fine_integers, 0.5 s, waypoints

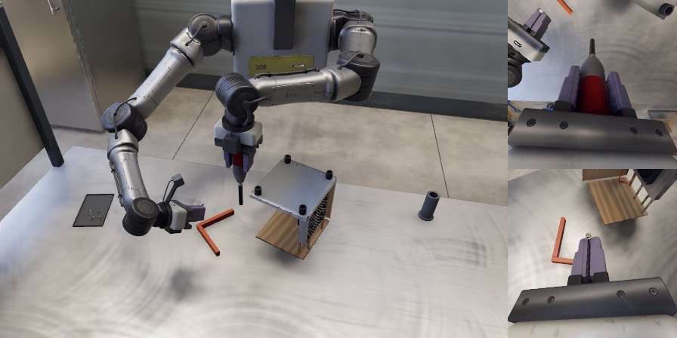R 499 -265 158, -46 77 -45, 74 61 28, 2. L 553 -148 378, 0 0 -100, 41 91 0, 34. Base. Camera 1281 -154 960, -77 4 -64, 6 100 -1
49904,-26464,15843,-7461,-20113,-8255,178,55270,-14836,37778,6572,30671,-25,3366,0,0,0

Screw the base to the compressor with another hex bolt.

53933,-19908,17995,-10558,-17015,-8778,16,55326,-14824,37829,6572,30668,-25,0,-35,13,-3
